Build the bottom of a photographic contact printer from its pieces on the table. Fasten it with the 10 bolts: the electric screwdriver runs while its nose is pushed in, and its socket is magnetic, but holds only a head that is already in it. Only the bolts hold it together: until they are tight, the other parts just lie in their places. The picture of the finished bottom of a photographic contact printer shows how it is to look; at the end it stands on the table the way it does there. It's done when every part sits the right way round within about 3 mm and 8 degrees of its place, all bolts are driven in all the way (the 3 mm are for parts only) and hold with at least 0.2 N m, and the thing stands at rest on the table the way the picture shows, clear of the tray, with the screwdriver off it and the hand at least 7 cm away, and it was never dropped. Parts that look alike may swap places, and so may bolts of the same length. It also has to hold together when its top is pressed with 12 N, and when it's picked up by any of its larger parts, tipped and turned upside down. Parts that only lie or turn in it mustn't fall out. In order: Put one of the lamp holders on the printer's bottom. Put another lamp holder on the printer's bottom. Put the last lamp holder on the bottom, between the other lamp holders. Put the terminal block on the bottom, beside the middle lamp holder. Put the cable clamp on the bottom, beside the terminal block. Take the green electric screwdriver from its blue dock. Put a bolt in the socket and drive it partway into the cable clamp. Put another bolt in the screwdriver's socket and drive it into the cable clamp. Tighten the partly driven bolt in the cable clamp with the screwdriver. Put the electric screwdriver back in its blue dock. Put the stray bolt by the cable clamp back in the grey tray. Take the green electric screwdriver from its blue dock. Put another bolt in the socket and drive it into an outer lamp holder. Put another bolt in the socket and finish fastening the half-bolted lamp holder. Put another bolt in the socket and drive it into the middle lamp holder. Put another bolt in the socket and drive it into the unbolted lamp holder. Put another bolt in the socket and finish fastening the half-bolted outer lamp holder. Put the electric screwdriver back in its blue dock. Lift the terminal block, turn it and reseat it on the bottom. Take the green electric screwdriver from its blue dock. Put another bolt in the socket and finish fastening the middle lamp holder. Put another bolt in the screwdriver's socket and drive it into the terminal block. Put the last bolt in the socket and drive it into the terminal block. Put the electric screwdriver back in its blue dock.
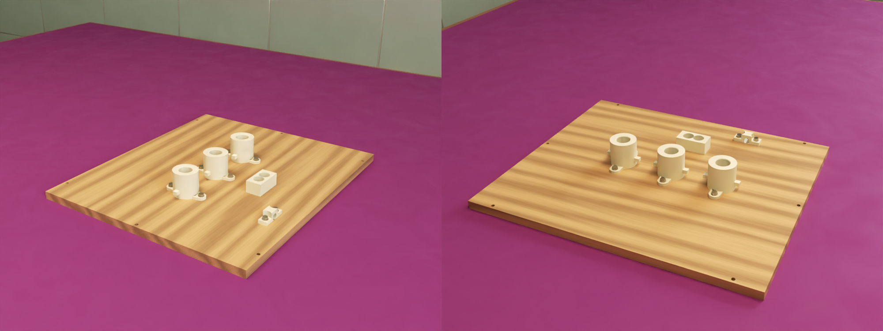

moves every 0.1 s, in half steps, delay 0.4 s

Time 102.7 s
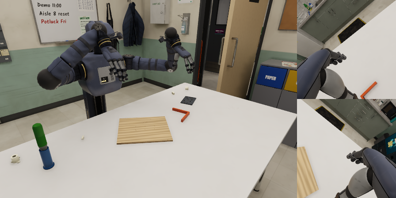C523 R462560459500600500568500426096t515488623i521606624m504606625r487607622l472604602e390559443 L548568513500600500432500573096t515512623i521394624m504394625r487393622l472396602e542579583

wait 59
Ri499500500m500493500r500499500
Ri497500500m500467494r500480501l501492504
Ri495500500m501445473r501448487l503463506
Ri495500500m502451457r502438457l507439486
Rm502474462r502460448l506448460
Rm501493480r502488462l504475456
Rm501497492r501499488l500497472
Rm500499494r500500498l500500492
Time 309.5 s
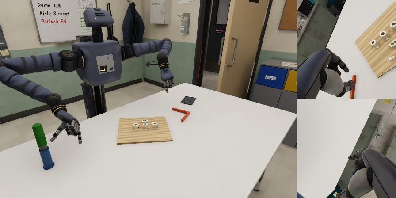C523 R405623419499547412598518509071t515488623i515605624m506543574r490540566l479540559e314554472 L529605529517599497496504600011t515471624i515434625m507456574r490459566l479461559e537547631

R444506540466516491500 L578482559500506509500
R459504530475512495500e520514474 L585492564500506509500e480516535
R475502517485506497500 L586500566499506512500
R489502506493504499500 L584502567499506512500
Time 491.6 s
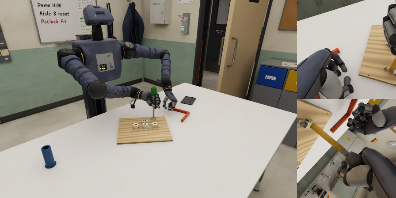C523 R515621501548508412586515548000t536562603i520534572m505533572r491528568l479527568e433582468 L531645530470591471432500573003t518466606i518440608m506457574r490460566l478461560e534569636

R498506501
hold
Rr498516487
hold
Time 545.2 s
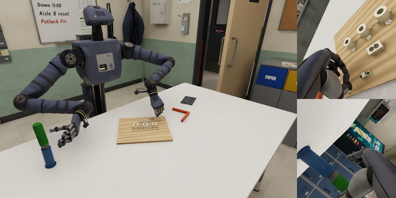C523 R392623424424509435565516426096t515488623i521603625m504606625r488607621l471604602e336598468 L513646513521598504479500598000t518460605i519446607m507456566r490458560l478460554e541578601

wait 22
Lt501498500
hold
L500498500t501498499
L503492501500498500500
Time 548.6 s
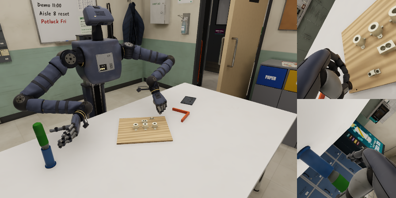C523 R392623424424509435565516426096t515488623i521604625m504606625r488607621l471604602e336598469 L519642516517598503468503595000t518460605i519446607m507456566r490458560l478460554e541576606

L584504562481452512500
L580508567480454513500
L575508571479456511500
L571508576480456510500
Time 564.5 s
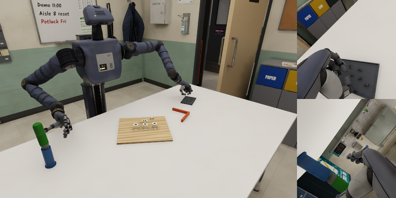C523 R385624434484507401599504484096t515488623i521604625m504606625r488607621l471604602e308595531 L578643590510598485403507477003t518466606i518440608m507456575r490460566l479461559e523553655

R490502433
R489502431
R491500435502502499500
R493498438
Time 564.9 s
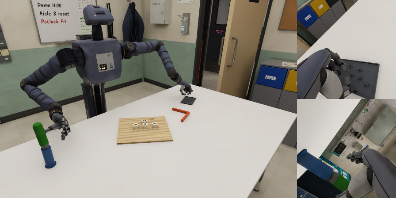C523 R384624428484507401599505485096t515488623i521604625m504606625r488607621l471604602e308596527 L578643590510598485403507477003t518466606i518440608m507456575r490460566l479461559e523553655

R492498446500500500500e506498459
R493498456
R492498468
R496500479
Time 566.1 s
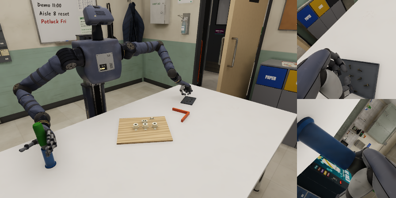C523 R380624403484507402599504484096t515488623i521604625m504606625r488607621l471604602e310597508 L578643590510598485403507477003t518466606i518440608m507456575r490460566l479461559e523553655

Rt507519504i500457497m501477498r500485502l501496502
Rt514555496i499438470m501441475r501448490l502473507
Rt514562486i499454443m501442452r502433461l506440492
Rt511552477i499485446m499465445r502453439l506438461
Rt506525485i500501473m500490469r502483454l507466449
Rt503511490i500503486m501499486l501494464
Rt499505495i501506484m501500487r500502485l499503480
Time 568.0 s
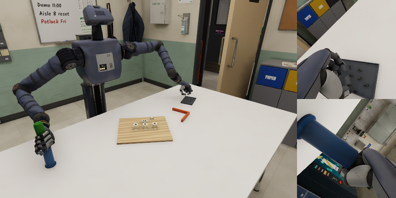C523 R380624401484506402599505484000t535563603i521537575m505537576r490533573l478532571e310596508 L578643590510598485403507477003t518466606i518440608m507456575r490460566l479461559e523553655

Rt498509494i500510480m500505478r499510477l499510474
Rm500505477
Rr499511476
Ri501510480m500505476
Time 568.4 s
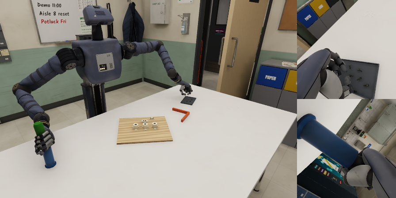C523 R380624401484506402599506484000t535564603i519536575m505537576r491531572l479531570e310596507 L578643590510598485403507477003t518466606i518440608m507456575r490460566l479461559e523553655

Rt497509494
Ri501510479r499511476
Rr499511475
Rm500506476
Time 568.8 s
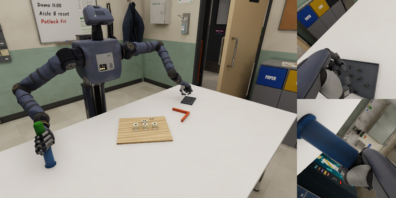C523 R380624401484506402599506484000t535565602i519535574m505536575r491531571l479530570e310596507 L578643590510598485403507477003t518466606i518440608m507456575r490460566l479461559e523553655

Rt497509493i501510479
hold
hold
hold
hold
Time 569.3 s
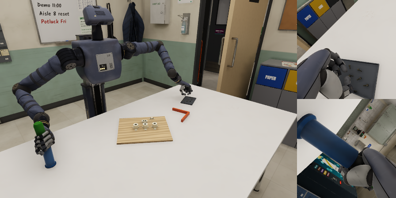C523 R380624401484506402599506484000t535565602i519535574m505534574r491530571l479529570e310596507 L578643590510598485403507477003t518466606i518440608m507456575r490460566l479461559e523553655

Rr500512475
Rm500507477
Rt498509495
Ri502510479
hold
Rt497510494
Ri501510478
hold
Rr499512475
Rt496510493
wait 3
Rt496510493
Rl498511475
hold
Rt497510493
hold
Rr499512476
R505496509i502510479 L499500503500504500500
R505492509 L500502504499508498500
R505482509 L500502504499508498500
R503468510
R500452509 L500500504500502500500
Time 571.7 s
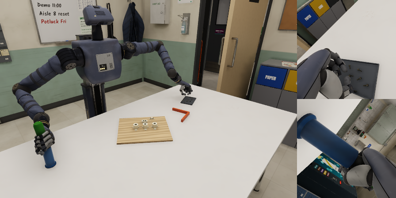C523 R380624401484506402599506484000t535565602i519535573m506534574r491530570l479529569e310596507 L578643590510598485403507478003t518466606i518440608m507456575r490460566l479461559e523553655

R499436507m499507477r498512476
R501422502t496510493
R501414502e479442486
R501410502t497510493e484452495
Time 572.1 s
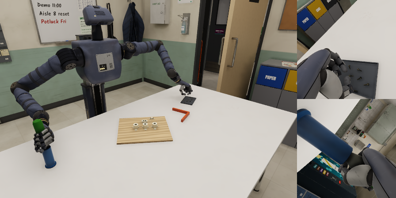C523 R379620402484506402599506484000t535565601i520534573m506534574r491530570l479529569e308594507 L578643590511598485402508482003t518466606i518440608m507456575r490460566l479461559e523553656

R500410504503502496500e487458498
R504422503505502493500
R509438500511504487500t497510494r499512476e494470485
R517462498519508476500e504492478
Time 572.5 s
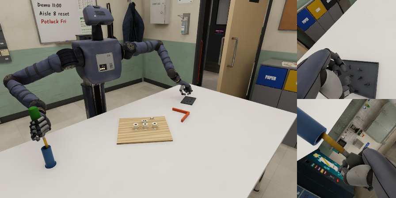C523 R379604402484506402599505484000t535565601i520535573m505534574r491530570l479529569e304582504 L578643591510598485402508482003t518466606i518440608m507456575r490460566l479461559e522552656

R525486501528512467500e511514474
R531508504534514462500e521536471
R541524510539514457500t497510493e528554472
R552534514539514457500
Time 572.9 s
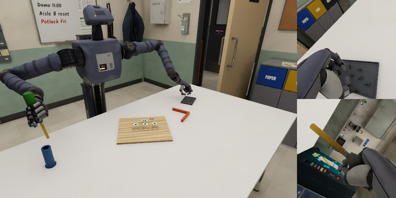C523 R380590403483513402598499482000t535565601i520535573m505534573r491530570l479529569e302574503 L578643591510598485402508482003t518466606i518440608m507456575r490460566l479461559e522552656

R559540519536510461500t498510493 L500500500
R571538524532506466500r499512476
R582532527529502469500t498509494
R589526528525498474500i501510479
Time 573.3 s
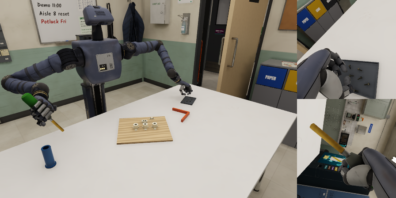C523 R388594404481542411592477469000t536565602i520535573m505534573r491529570l479529569e306582497 L578643591510598485402508482003t518466606i518440608m507456575r490460566l479461559e522553656

R593524528522496477500
R593524528521496480500
R593526528521496480500
R594526530522496477500
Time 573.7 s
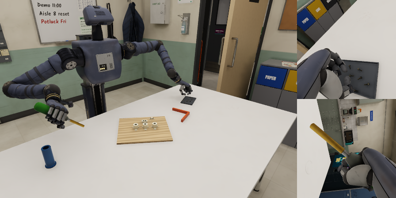C523 R404603409491564424583463459000t537566601i520534573m505533573r491529570l479529569e313587487 L578643591511598485402508482003t518466606i518440608m507456575r490460566l479461559e522553656

R597524531520494478500
R599520534519492481500
R599520539518492482500t497508495
R597518544516492483500m500507478
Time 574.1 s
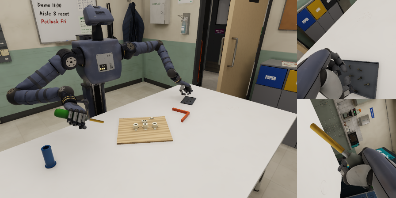C523 R424609415503575434578457454000t537566601i520534573m505533573r491529570l479529569e324593476 L578643591511598485402508482003t518466606i518440608m507456575r490460566l479461559e522553656

R595514548515490485500
R595510552512488489500
R595508557511486490500
R593506558509486491500t497508496
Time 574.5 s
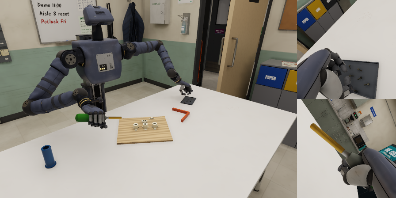C523 R446615423517582446574453452000t536566601i519534573m505533573r491529570l479528569e341608474 L578643591510598485402508482003t518466606i518440608m507456575r490460566l479461559e522553656

R590506557509488491500i501510480
R594508559511488490500
R597510560511486490500e575518515
R596508563509486491500t497508495
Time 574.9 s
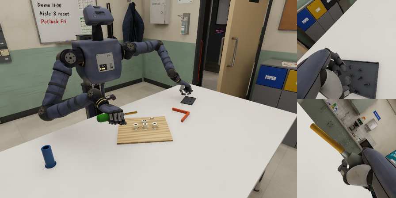C523 R467618435528585455574451454000t536566601i519534573m506533573r491529570l479528569e359618476 L578643591510598485402508482003t518466606i518440608m507456575r490460566l479461559e522553656

R591504563505486493500
R586498566503486494500
R581490569500486496500r498512476
R577486575496486497500l499512476e563492508
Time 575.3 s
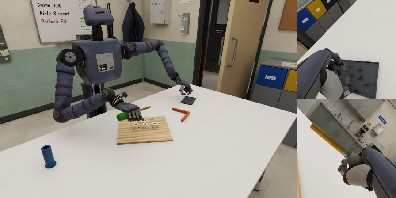C523 R488620447538585464575449458000t537565602i519534573m506533573r491529570l479528569e375624480 L578643591510598485402508482003t518466606i518440608m507456575r490460566l479461559e522553656

R574484581492484497500e557480488
R570484583490484498500m499508478e559476487
R569482581489484501500l498512476
R564482575489486501500
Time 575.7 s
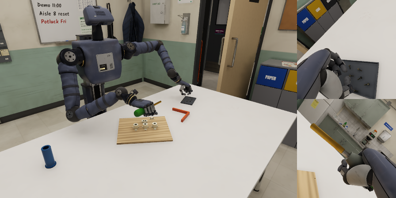C523 R506620462544584469577447464000t537565602i519534573m506533573r491529569l479528569e391626485 L578643591510598485402508482003t518466606i518440608m507456575r490460566l479461559e522553656

R556482568491488500500i502510481
R543486552496490500500
R526488534497494499500t498507495m499508479
R511494517498496501500
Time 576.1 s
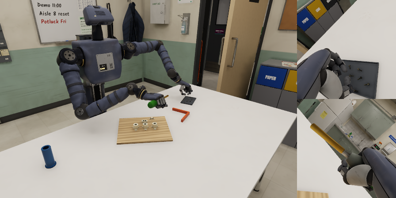C523 R522617479548582468580444477000t536565602i519534573m505533573r491529569l479528569e404622484 L578643591510598485402508482003t518466606i518440608m507456575r490460566l479461559e522553656

R504498507r499512477
Rm500508479
hold
hold
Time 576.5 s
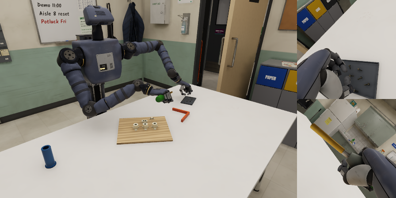C523 R531614489550580468581443484000t537566602i520534573m505533573r491529569l479528568e414620489 L578643591510598485402508482003t518466606i518440608m507456575r490460566l479461559e522553656

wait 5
Rt497506496i501511481m499508479
hold
Rl497512476
hold
Rt497506497 L499502498
Rl498512476 L502514495500504500500
L502528490500506500500
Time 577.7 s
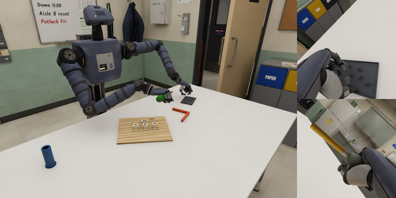C523 R531615489550580468581443485000t537566601i519534573m505533573r491529569l479528568e414620489 L578643591510598485402508482003t518466606i518440608m507456575r490460566l479461559e522553656

Ri501511482 L502542486500506500500
L501548484500508500500
Rt497506497 L501542488
R498496501l498512476 L501530493
Rm500508480 L501518497
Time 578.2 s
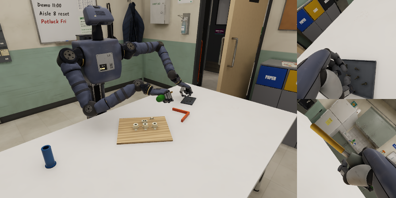C523 R531614489550580468581443485000t537566602i519534573m505533573r491529569l479528568e414620489 L578647589510598484401508485003t518466606i518440608m507456575r490460566l479461559e524554655

Rt497506496 L500510500500502500500
Lt500500501
L498504501500500500500
Ri502511482 Lt499501502
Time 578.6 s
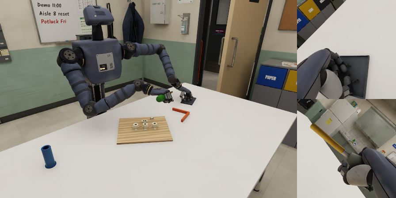C523 R531614489550580468581443485000t536565602i519534573m505533573r491529569l479528568e414620489 L579656587509598484401507488003t518466606i518440608m507456575r490460566l479461559e526560651

Lt500500501i500501500m500500499
Lt500499500i501503499m500500497r500499498l500499498
Rm499508480 Lr500500497l501500497
Lt500498500i500502499m500500497r500500497l501499497
Lm500500497r500500497l501499498
Rt497505497 Li500501500m500500497l500499498
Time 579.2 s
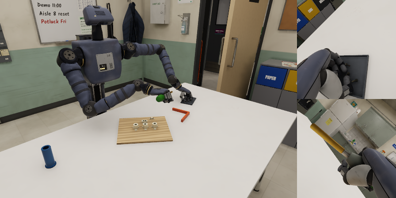C523 R531614489551580468581443485000t536565602i520534573m506533573r491529569l479528568e414620489 L579656587509598484401507489002t518465605i518440608m507456574r490460566l479461559e526560651

Lm500500497r500499498
Lt500499501i500501500r500499498l500500499
Rl499512476 Li500501500m500500498l500500499
hold
Li500501500
Rl498512476 Lt500499500
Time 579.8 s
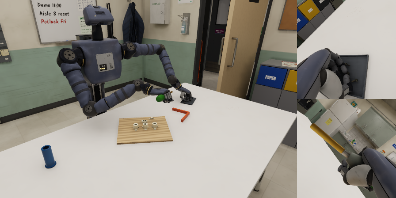C523 R531614489550580468581443485000t536565602i520534573m505533573r491529569l479528568e414620489 L579656587509598484401507489000t518463604i519444607m507456568r490459561l479460555e526560651

hold
Rt498506497 Li500501500
hold
hold
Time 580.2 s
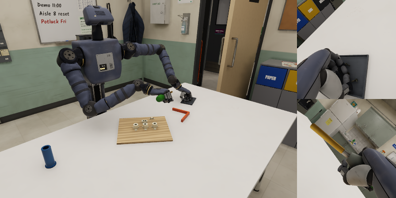C523 R531614489551580468581443485000t536565602i520534573m505533573r491529569l479528568e414620489 L579656587509598484401507489000t518462605i519445607m507456566r490459560l478460554e526560651

Ri501511482m500508480
R500500500500500500500 L500500500t499499501
hold
Li500501500
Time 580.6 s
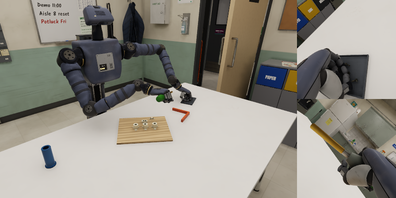C523 R531614489550580468581443485000t537565602i520534573m505533573r491529569l479528568e414620489 L579656587509598484401507489000t518461604i519446607m507456566r490459560l479460554e526560651

hold
hold
Rt497506496 Lt500499500
hold
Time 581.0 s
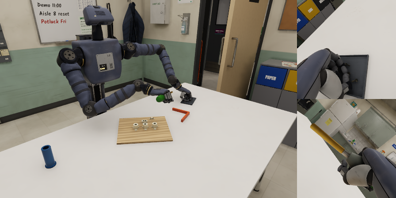C523 R531615489551580468581443485000t537565602i519534573m506533573r491529569l479528568e414620489 L579656587509598484401507489000t518460605i519446607m507456566r490459560l479460554e526560651

Li500502499
L499502503
Rl498512476 L499504503
hold
hold
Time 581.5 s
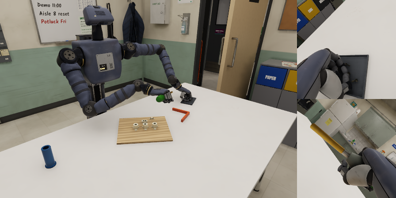C523 R531615489551580468581443485000t536565602i519534573m506533573r491529569l479528568e414620489 L579656587509598484401507489000t518460605i519446607m507456566r490459560l479460554e526560651

Ri502511482
hold
Rm499508481
hold
hold
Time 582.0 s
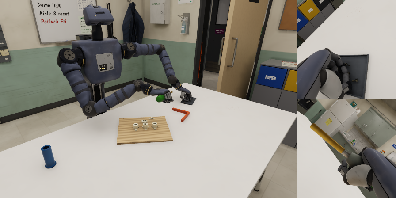C523 R531615489551580468581443485000t536565602i520534573m505533573r491529569l479528568e414620489 L579656587509598484401508489000t518459605i519446607m507456566r490459560l479460554e526560651

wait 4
Rt498505497 L499500503
L498494501
L498486496499502503500
L494476489498504505500
L484468477497508508500
L471464461494516514500i500501500
L459464442492522520500
L452464430490526523500
